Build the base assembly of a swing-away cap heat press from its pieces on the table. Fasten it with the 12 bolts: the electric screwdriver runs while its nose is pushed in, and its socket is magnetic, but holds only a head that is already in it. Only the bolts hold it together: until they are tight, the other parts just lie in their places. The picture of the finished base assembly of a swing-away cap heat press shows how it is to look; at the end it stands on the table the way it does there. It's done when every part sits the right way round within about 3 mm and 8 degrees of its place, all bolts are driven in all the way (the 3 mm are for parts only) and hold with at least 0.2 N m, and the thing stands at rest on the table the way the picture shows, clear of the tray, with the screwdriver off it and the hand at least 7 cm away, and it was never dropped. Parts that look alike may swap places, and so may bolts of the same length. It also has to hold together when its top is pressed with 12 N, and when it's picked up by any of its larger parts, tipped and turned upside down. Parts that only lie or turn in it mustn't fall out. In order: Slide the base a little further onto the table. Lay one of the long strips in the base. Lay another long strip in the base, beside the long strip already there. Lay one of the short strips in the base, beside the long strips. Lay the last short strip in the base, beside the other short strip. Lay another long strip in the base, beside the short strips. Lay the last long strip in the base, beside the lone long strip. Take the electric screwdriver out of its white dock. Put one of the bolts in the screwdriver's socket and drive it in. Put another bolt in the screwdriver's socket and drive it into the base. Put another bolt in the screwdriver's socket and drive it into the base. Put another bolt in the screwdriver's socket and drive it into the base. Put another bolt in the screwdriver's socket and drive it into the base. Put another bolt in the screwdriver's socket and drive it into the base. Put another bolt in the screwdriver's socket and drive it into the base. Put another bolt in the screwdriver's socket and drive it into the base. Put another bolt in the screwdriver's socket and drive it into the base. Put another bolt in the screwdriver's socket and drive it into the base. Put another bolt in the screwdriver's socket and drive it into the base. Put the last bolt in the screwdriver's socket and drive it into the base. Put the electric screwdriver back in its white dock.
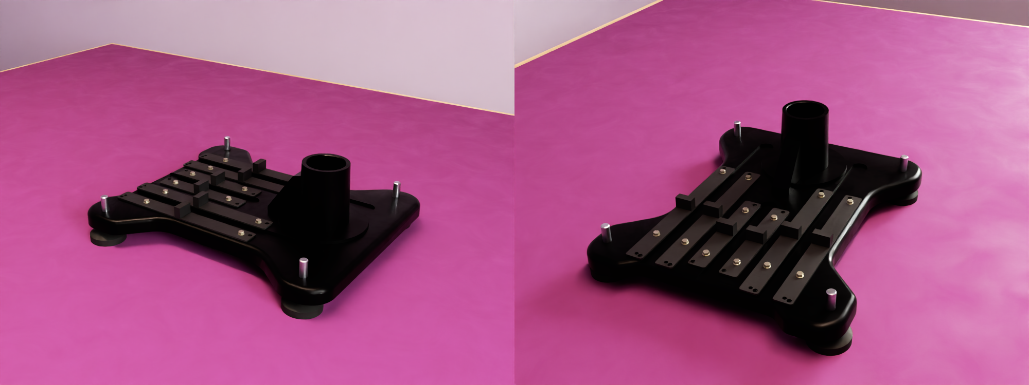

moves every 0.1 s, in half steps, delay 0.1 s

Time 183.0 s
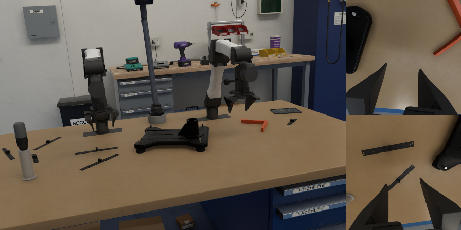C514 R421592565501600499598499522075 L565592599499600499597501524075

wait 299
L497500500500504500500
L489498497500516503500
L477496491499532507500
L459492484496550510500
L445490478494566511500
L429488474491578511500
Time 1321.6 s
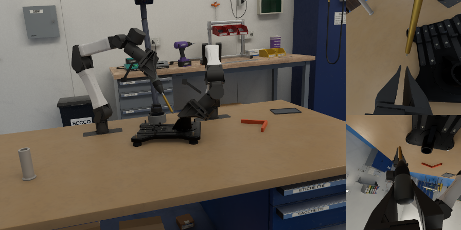C514 R477551603570561464517536592037 L502589582427568489525541588012

R523530489566554527500 L635550541471528442500
R524536487563556530500 L642542553474530439500
R526542489561556530500 L645538559478532440500
R526542489552552527500 L647532563485534442500
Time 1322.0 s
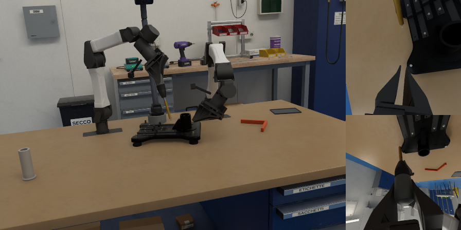C514 R483555599554579469535513593037 L520595585444581484542544579012

R526542486544546524500 L645524565489534443500
R528538486531534517500 L644516572495536446500
R533536488520524511500 L639512579499538448500
R530528490508512506500 L637508587505540451500
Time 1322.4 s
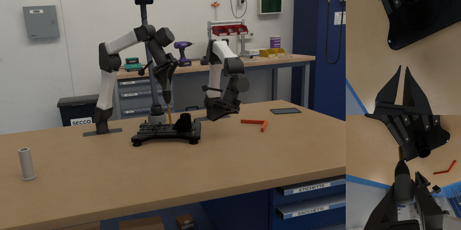C514 R489561595539589476552500585037 L540597592463592483560537570012

R526516492503506500500 L634506593509540452500
R518506490 L628498599512542455500
L622492604516542456500
L611486607517540461500
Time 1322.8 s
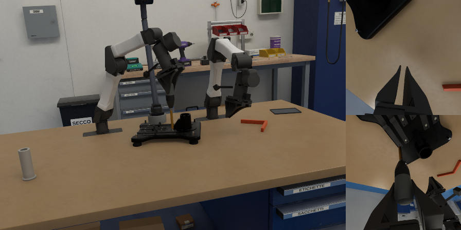C514 R492564595536591477555499584037 L558598603482598489576521561012

L600484604519536465500
L583482593519530473500
L565484574516522479500
L543486550511514486500
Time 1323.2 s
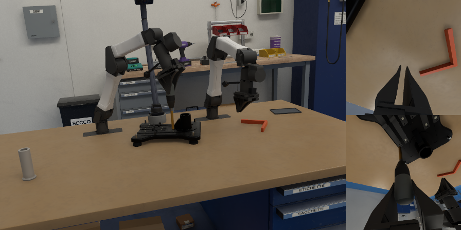C514 R492564594536591477555499584037 L572595616496600497586505551012

L524490530507506493500
L513494516503502497500
hold
hold
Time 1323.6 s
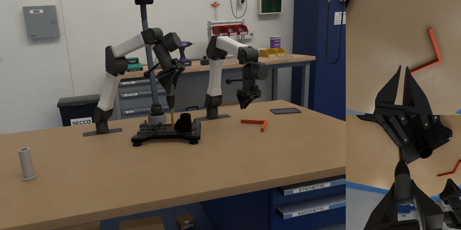C514 R492564595536591477555499584037 L576594621500600500587500549012

hold
L500498503
hold
hold
hold
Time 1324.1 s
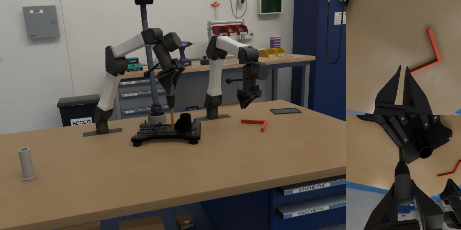C514 R492564594536591477555499584037 L576594621500600500587500549012

hold
hold
hold
hold
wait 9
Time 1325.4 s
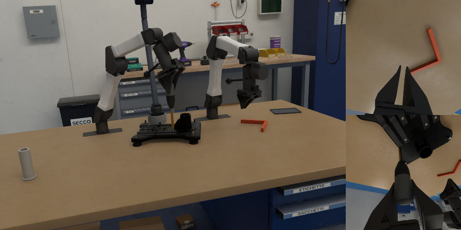C514 R492564594536591477555499584037 L576594621500600500587500549012

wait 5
R507498493497500497500
R506502492
R506506492
R506510492499500499500
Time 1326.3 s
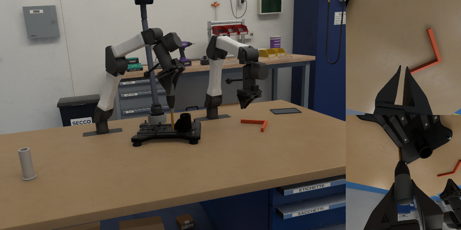C514 R492565594535591478555499583037 L576594621500600500587500549012

R510506490
R511502489
R513502490497500494500
R511502492
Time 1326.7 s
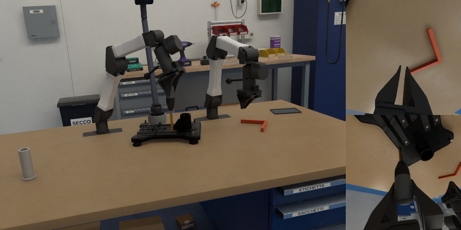C514 R492567594533592479555499583037 L576594621500600500587500549012

R511498492497500494500
R510496493
hold
R511496494
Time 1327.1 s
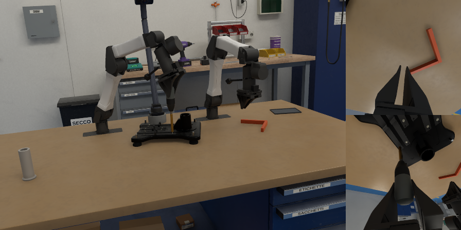C514 R492568594534592478555499583037 L576594621500600500587500549012

hold
hold
hold
R513498493
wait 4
R514496492
R514496492497500494500
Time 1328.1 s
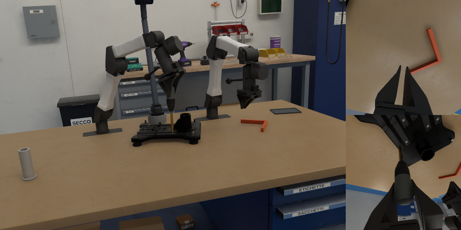C514 R492568594534592478555499583037 L576594621500600500587500549012

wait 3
R513498493497500494500
hold
hold
R513496493
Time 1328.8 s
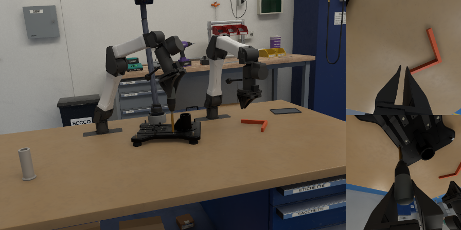C514 R493568594534591478555499583037 L576594621500600500587500549012

hold
R513496493496500493500
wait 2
R513496493
hold
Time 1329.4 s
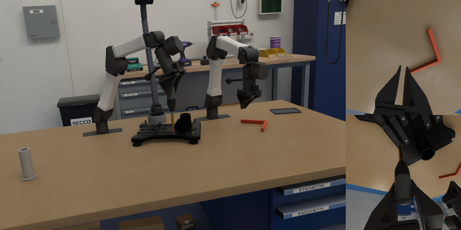C514 R493568594534591478555499583037 L576594621500600500587500549012

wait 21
R509494494497500494500
R503492497497500497500
R500488500499500499500
R499488501
R499488501
R499494504
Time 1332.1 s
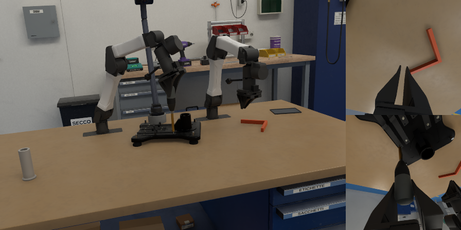C514 R492567594535591478555499583037 L576594621500600500587500549012

R500496506500498500500
R501498504
R504498501
R509500497497500497500
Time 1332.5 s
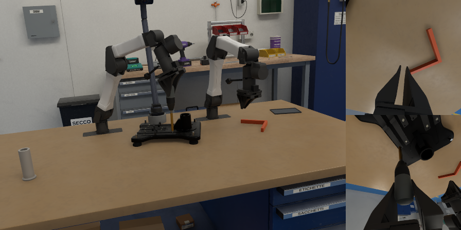C514 R492567595534591478555499584037 L576594621500600500587500549012

R511500494
R511502494
hold
R511500492
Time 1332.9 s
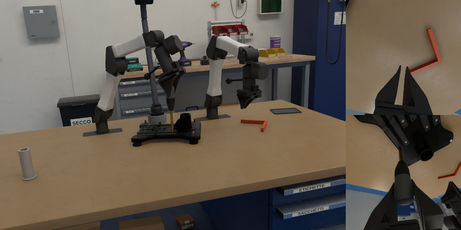C514 R492567595534592479554499584037 L576594621500600500587500549012

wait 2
R511498492497500494500
hold
R511500492
R513498493
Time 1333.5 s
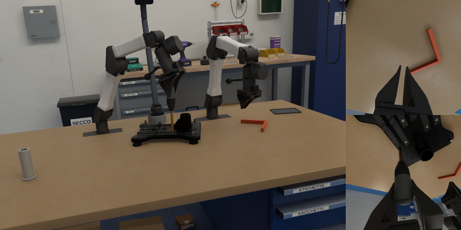C514 R492568595534592479555499584037 L576594621500600500587500549012

hold
R511498494
R511498494
hold
hold
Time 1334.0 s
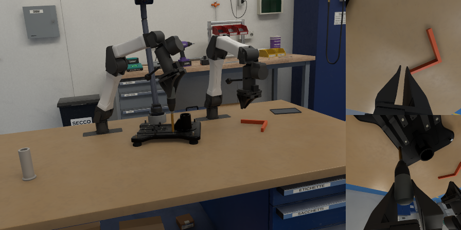C514 R493568595534591478555499584037 L576594621500600500587500549012

R511498494497500494500
hold
R513498493
hold
R513496493
R513496493
R513498493497500494500
R513498493
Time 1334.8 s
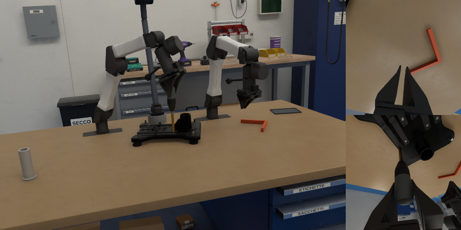C514 R493568594535591478555499584037 L576594621500600500587500549012

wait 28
R509496494
R503494497497500497500
R499490499499500499500
R497488500
R496486499
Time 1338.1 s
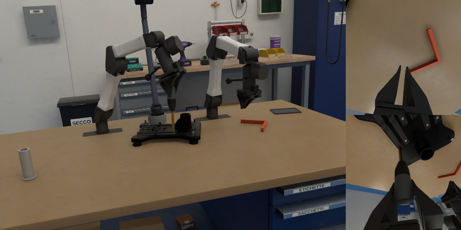C514 R493567594535591478555499584037 L576594621500600500587500549012

R496490499
R494494497500502500500
R496498496
R500500494
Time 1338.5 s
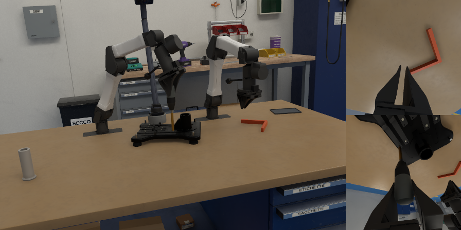C514 R492566594534591478555499584037 L576594621500600500587500549012

R507500493
R510502493497500497500
R510502493
hold
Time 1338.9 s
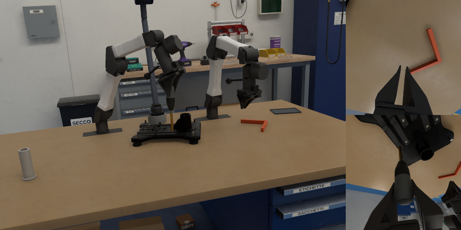C514 R492567594533592479555499583037 L576594621500600500587500549012

R509498492
R511496492
R511496492
R513498490
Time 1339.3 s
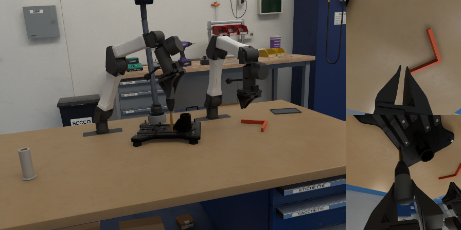C514 R492568594533592479555500583037 L576594621500600500587500549012

hold
R513498490496500493500
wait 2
R516496490
hold
